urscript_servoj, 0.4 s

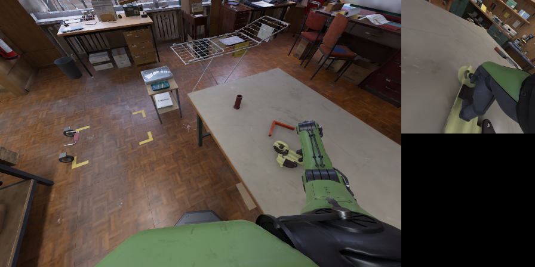R joints 25 40 52 -96 105, 393 -611 778, -3 0 -100, -64 -77 2, 30, tips 16 16 107, 16 78 108, 6 43 74, -10 40 66. Torso joints 702. Base. Head -5 54. Camera 123 -7 1448, 59 -5 -81, -9 -100 0
servoj([0.4322, 0.7067, 0.8992, -1.6716, 1.8367])
rq_move(176)
set_thumb([0.016, 0.016, 0.107])
set_index([0.016, 0.078, 0.108])
set_middle([0.006, 0.043, 0.074])
set_ring([-0.010, 0.040, 0.066])
set_torso([0.702])
set_base([0.000, 0.000, 0.0000])
set_head([-0.0862, 0.9408])

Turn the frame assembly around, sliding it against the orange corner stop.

servoj([0.4465, 0.6957, 0.8372, -1.6037, 1.8359])
set_thumb([0.016, 0.015, 0.107])
set_ring([-0.010, 0.041, 0.066])
set_base([0.000, 0.000, 0.0004])
